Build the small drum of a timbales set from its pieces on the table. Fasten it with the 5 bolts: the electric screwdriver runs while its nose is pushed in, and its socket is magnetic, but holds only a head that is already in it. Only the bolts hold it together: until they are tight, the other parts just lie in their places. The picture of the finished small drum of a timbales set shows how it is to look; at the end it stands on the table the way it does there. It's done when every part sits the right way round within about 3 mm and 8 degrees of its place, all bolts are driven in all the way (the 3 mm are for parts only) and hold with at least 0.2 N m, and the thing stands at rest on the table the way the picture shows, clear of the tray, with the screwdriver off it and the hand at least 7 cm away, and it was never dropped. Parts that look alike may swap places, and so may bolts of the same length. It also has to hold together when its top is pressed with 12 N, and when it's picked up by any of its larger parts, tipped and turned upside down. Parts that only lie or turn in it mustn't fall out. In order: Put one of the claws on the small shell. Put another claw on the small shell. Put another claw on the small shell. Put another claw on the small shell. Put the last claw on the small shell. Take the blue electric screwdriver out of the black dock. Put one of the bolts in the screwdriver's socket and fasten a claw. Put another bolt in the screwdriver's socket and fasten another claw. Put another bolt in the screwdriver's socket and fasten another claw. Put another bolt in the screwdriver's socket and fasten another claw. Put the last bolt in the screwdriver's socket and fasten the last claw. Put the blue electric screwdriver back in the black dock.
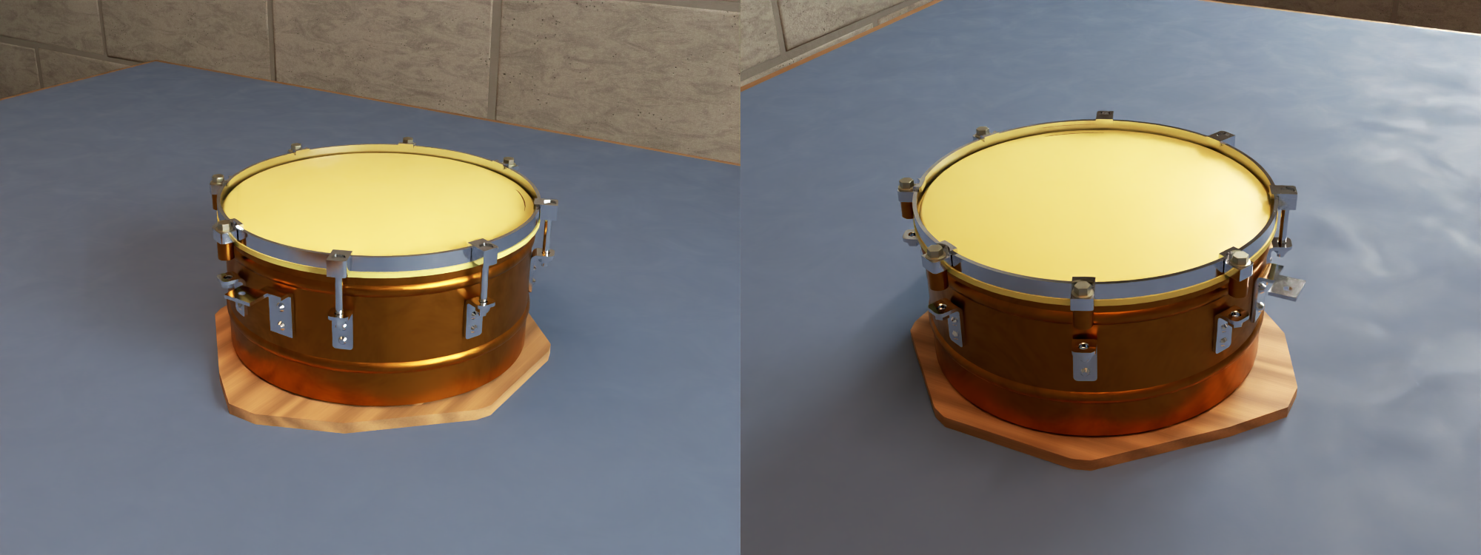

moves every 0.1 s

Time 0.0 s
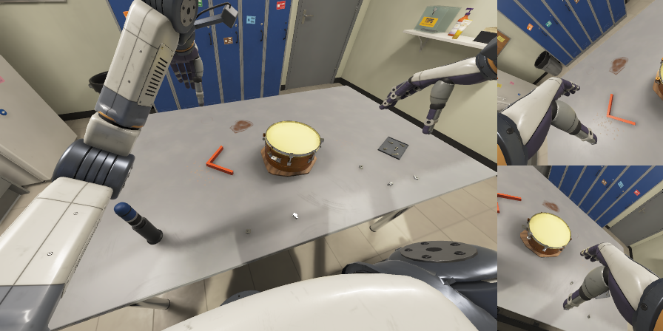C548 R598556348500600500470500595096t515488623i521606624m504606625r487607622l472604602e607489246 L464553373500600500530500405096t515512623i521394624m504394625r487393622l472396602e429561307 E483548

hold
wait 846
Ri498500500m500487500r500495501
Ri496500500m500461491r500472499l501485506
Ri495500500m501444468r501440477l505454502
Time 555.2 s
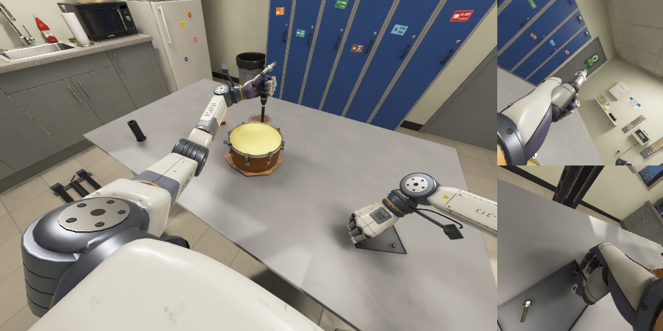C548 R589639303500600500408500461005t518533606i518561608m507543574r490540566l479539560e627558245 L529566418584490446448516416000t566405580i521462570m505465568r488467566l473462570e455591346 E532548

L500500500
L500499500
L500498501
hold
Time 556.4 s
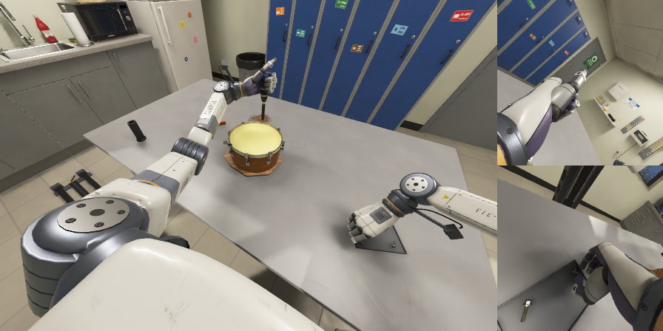C548 R589639303500600500408500461005t518533606i518561608m507543574r490540566l479539560e627558245 L529562418584490446448516416000t566405580i521463570m505465568r488467566l473463570e454590346 E532548

hold
hold
hold
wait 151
R500501500
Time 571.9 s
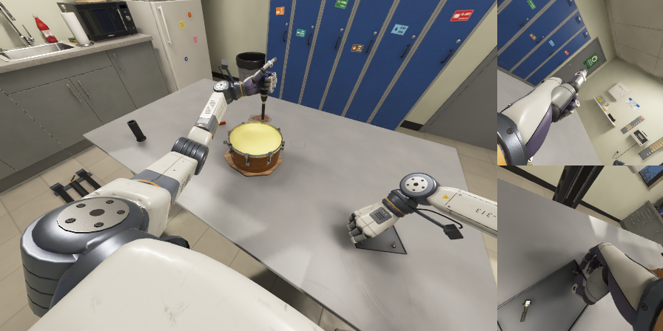C548 R589639303500600500408500461005t518533606i518561608m507543574r490540566l479539560e627558244 L529562418584490446448516416000t566405580i521463570m505465568r488467566l473463569e454590346 E532548

R500502499
R500503499
R500504499500499500500
R500505499
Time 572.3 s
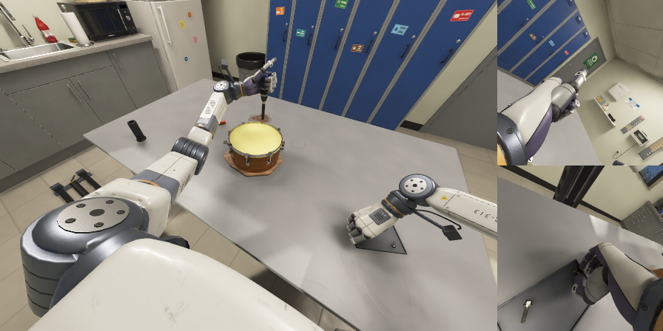C548 R589640302500600500408500461005t518533606i518561608m507543574r490540566l479539560e627558245 L529562418584490446448516416000t566405580i521463570m505465568r488467566l473463569e454590346 E532548

R500505499
R500500500
Ri499501501
hold
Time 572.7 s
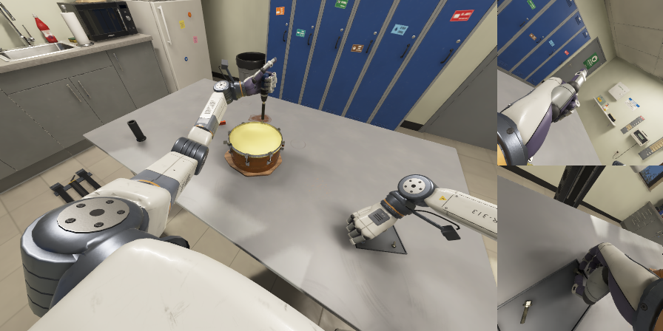C548 R589641302500600500408500461005t518533606i518561607m507543574r490540566l479539560e627559245 L529562418584490446448516416000t566405580i521463570m505465568r488467566l473463569e454590346 E532548

hold
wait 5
Rt500504500i500497500
R500500499t500502499i500498499r500500499l500500499
Rt500504498i501496498m500500497r500500498l500500498
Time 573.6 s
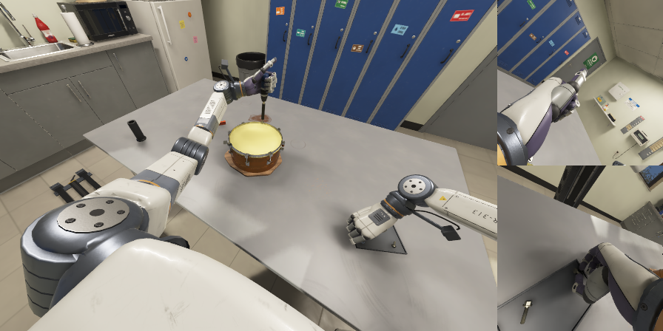C548 R589641302500600500408500461001t518535606i518559607m507543574r490540566l479539559e627558245 L529562418584490446448516416000t566405580i521463570m505465568r488467566l473463569e455590346 E532548

Rt500505498i501495498r500500497l501500497
Rm500500497r500500497
R500500500t500503499i500497499m500500497r500500497l501500497
R501501500t500503499i500498499m500500497r500500497
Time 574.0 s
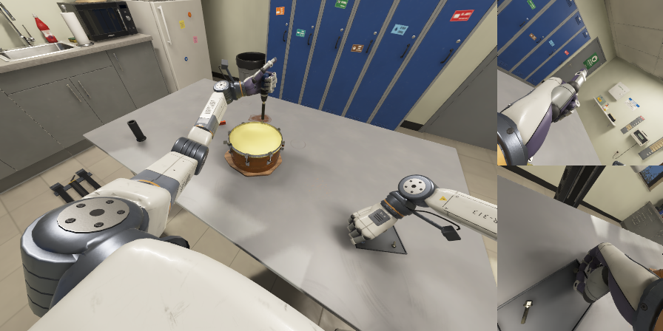C548 R589641302500600500408500461000t518540604i519554605m507543569r490540562l480539556e627559245 L529562418584490446448516416000t566405580i521463570m505465568r488467566l473463569e454590346 E532548

R502501501t499497502i499503502m500499503r500501503l500500502
R503501501t500496503i499504503
R504502501t500496503l500500502
R504501502t500498501m499501502r500500502l500500502
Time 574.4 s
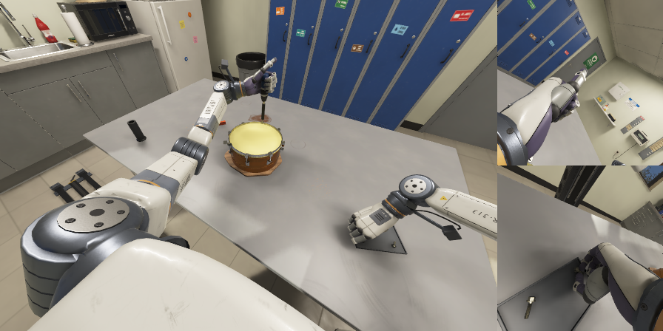C548 R591641303500600500408500461000t518536607i518558608m507542573r490541565l479539558e627559245 L529562418584490446448516416000t566405580i521463570m505465568r488467566l473463569e454590346 E532548

R504501502
R504501502
R504501501
R504501501
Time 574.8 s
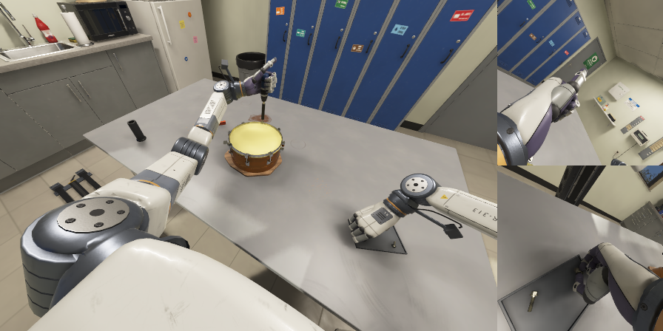C548 R592641303500600500408500461000t517536606i518559608m506543574r491540566l479539560e627559245 L529562418584490446448516416000t566405580i521463570m505465568r488467566l473463569e455590346 E532548

R505501501i500499500
R505501502
R504501502
R503501502
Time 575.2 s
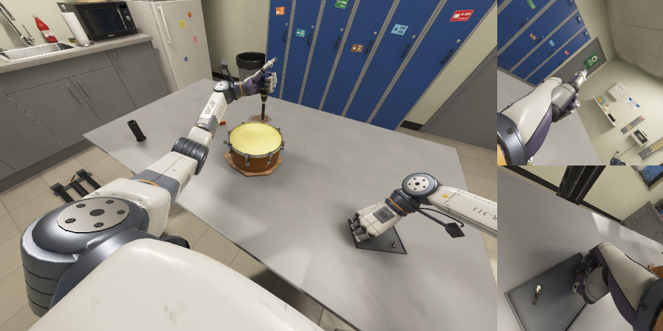C548 R594641304500600500408500461000t517536606i518558608m506543574r491540566l479539560e627560246 L529562418584490446448516416000t566405580i521463570m505465568r488467566l473463569e455590346 E532548

R502501501
hold
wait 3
Ri500499500
Re502525490
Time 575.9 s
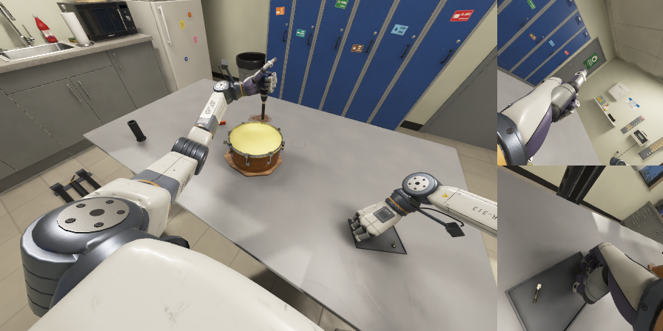C548 R594641305500600500408500460000t517536606i518558608m506543574r491540566l479539560e627560246 L529562418584490446448516416000t566405580i521463570m505465568r488467566l473463569e455590346 E532548

hold
hold
hold
hold
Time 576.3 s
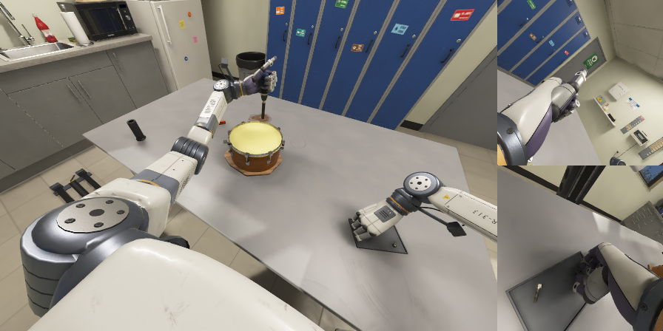C548 R594641305500600500408500461000t517536606i518557608m506543574r491540566l479539560e627565243 L529561418584490446448516416000t566405580i521463570m505465568r488467566l473463569e455590346 E532548

Ri500501500
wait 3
R500500499
hold
Ri499501501
hold
hold
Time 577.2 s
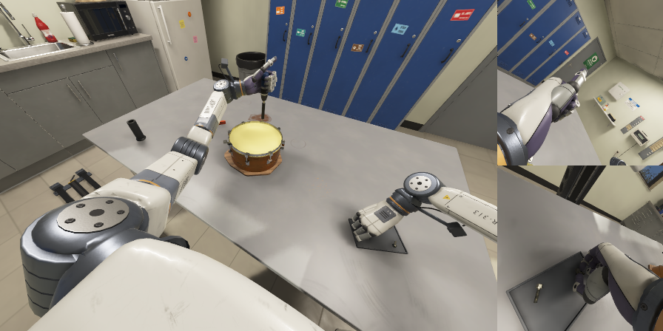C548 R594641304500600500408500461000t517536606i518558608m506543574r491540566l479539560e627565243 L529561418584490446448516416000t566405580i521463570m505465568r488467566l473463569e454590346 E532548

Ri500500501
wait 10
Ri499500500
hold
hold
Rt500497500i499504500
R500500500i499505500
R500499500i498505500
R498499501
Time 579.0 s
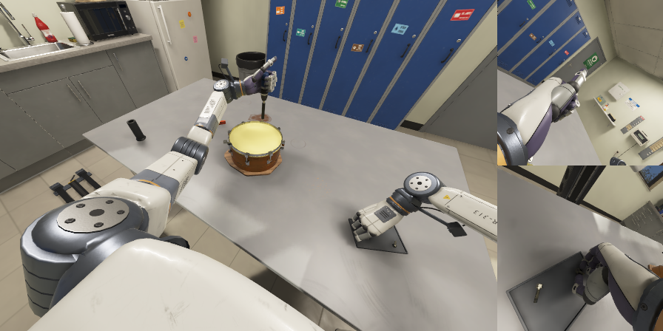C548 R594641304500600500408500461005t517533606i518563608m506543574r491540566l479539560e627565243 L529561418584490446448516416000t566405580i521463570m505465568r488467566l473463569e454590346 E532548

R497499502i499500500
Ri500499500
Ri500498500
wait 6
R499501499
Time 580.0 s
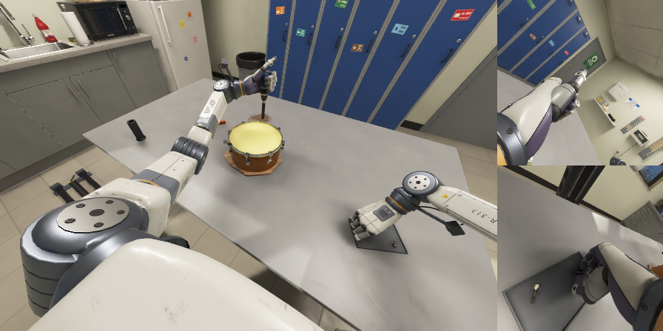C548 R594640305500600500408500461005t517533606i518562608m506543574r491540566l479539560e627565244 L529561418584490446448516416000t566405580i521463570m505465568r488467566l473463569e454590346 E532548

R499502499
R499504499
R500500500
hold
R500500500
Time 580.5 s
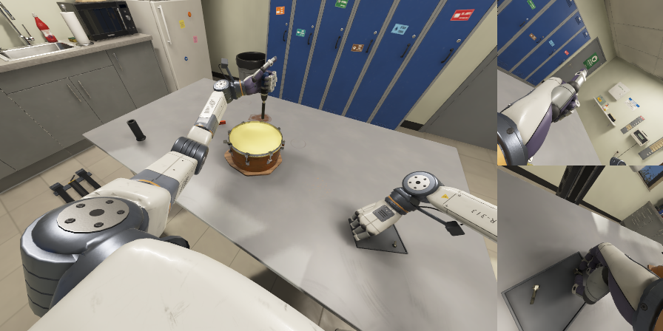C548 R594640305499600500408499461004t517533606i518561608m506543574r491540566l479539560e627565244 L529561418584490446448516416000t566405580i521463570m505465568r488467566l473463569e454590346 E532548

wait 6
Rt500502500
Rt500502499i500497499r500500499l500500499
R500501499t501504498i501495498m500500497r500500497l500500498
Rt501505497i501494497l500500497
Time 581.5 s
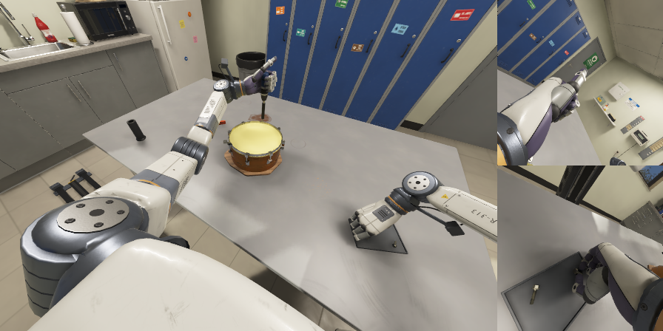C548 R593641305500600500408500461001t518535606i518559607m506543573r491540565l479539559e627565244 L529561418584490446448516416000t566405580i521463570m505465568r488467566l473463569e454590346 E532548

R500501500t501505498i501495498m500500497r500500497
R500501500m500500497r499500497l501500497
R500502500t500500501i500499501m500500497r499500497
Rt500502499i500497499m500500497r500500497l500501498
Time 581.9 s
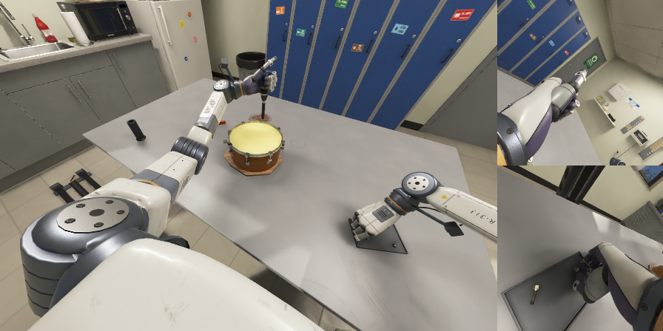C548 R593641305500600500408500461000t518539604i519555606m506543569r490540561l479539555e627565244 L529561418584490446448516416000t566405580i521463570m505465568r488467566l473463569e454590346 E532548

R500502500m500500497r500501497l500500498
R500502500t500504499i501496499m500500497l500500498
R500501500m500500497r500501497l500501498
Rm500501498
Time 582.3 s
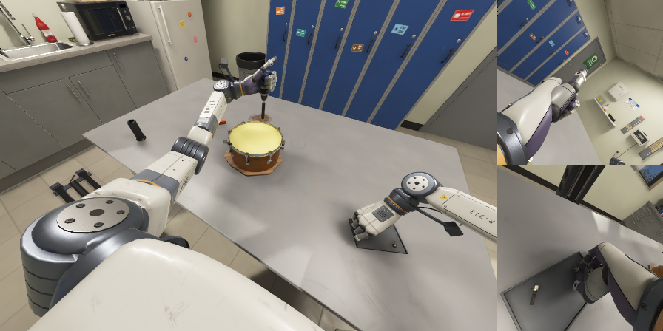C548 R593641305500600500408500461000t518539605i519554606m506543565r490541558l479540553e627565244 L529561418584490446448516416000t566405580i521463570m505465568r488467566l473463569e455590347 E532548

Rt500504499r500501498l500501499
Ri500496498m500501499l500501499
Rm500501499r499501499
Rt500504498
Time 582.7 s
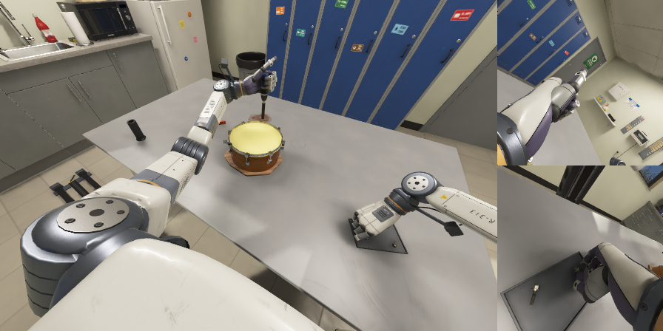C548 R593641305500600500408500461000t518539605i519554606m506544563r490542556l478541551e627565244 L529561418584490446448516416000t566405580i521463570m505465568r488467566l473463569e454590347 E532548

Rr500501500
Re500514495
hold
hold
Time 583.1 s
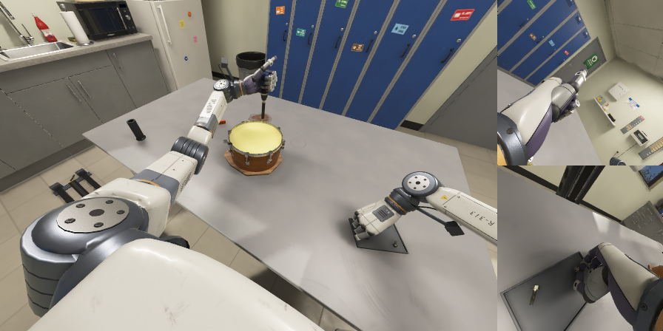C548 R593640305500600500408500461000t518539605i519554606m506545563r490543556l478542551e627568243 L529561418584490446448516416000t566405580i521463570m505465568r488467566l473463569e454590347 E532548

hold
R500501500t501509496i502492496m500500501
R500499500t502513493i503487493
R500496499t502513493i502487492
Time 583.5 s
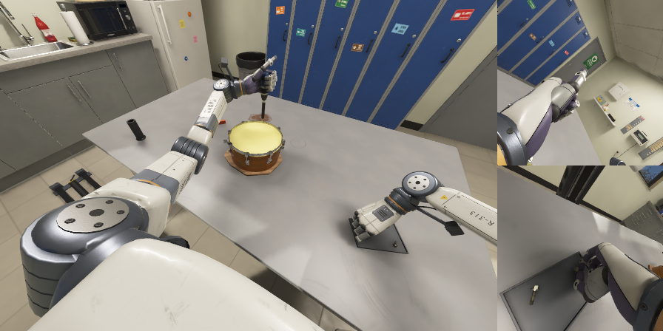C548 R593640305500600500408500461000t518541604i520554607m506545563r490543556l478542551e627568243 L529561418584490446448516416000t566405580i521463570m505465568r488467566l473463569e454590347 E532548

R501494499t502513493i502486492
R500492500t502513492m500500499
R499491500i503487491
R499493500
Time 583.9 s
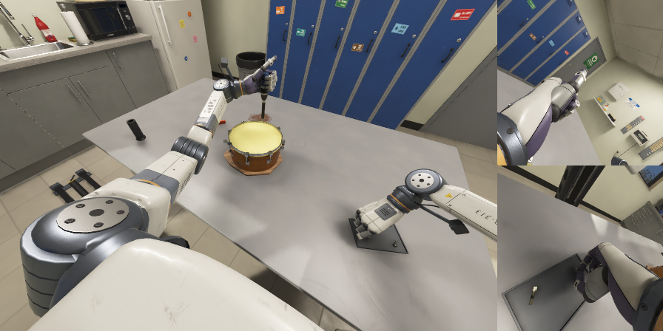C548 R593637305500600500408500461000t518540605i519553607m506545563r490543556l478542551e627567242 L529561418584490446448516416000t566405580i521463570m505465568r488467566l473463569e454590347 E532548

hold
hold
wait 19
Rt503513492i503487490
hold
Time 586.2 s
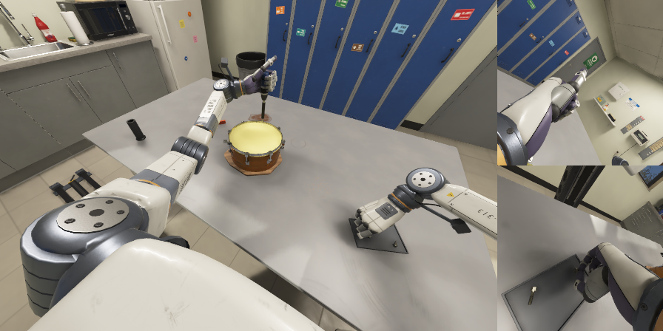C548 R593636305500600500408500461000t518540605i519553607m506545563r490543556l478542551e627566242 L529561418584490446448516416000t566405580i521463570m505465568r488467566l473463569e454590347 E532548

hold
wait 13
Rt503513493
hold
hold
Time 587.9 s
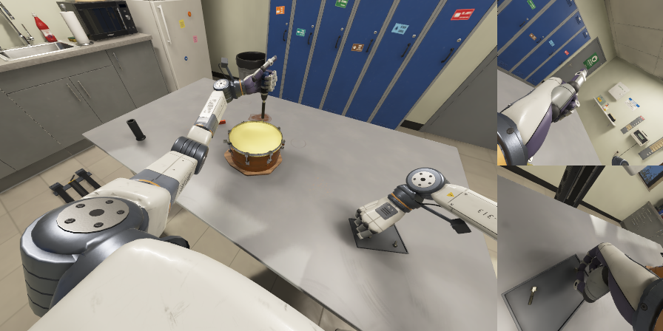C548 R593636305500600500408500461000t518540605i519553607m506545563r490543556l478542551e627566242 L529561418584490446448516416000t566405580i521463570m505465568r488467566l473463569e454590347 E532548

hold
hold
hold
hold
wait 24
